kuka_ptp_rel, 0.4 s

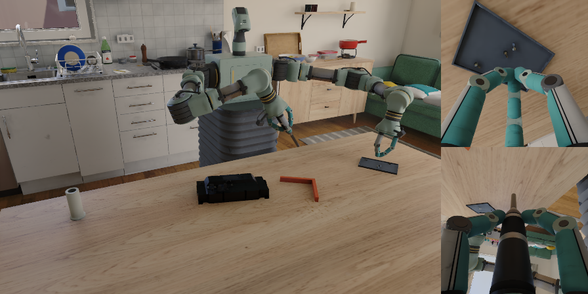R joints 82 33 -68 114 -109 88 69, 443 -4 197, 0 57 -82, -97 21 15, 24, tips 0 -21 146, 17 8 145, -17 8 145. L joints 83 53 -87 69 -112 99 -99, 563 394 54, 0 -22 -98, 12 -97 22, 0, tips 0 7 147, 4 -3 146, -4 -3 146. Torso joints 271. Base. Camera 1375 -708 625, -83 38 -41, 42 91 -1

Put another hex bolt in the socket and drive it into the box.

R: GRIP(8.8)
L: PTP_REL {A1 -4.06, A2 2.40, A3 6.16, A4 12.21, A5 0.49, A6 -0.80, A7 41.55}
L: GRIP(13.9)
